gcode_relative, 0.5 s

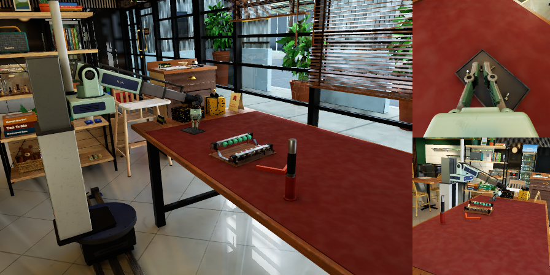R 630 -171 34, -45 -68 -58, -83 55 0, 8. Base. Camera -262 -1909 593, 46 83 -31, 87 -50 -4

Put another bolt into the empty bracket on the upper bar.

G91 G1 X-21.2 Y-81.2 Z39.6 A10.4 B-4.5 C0.6 S0.4
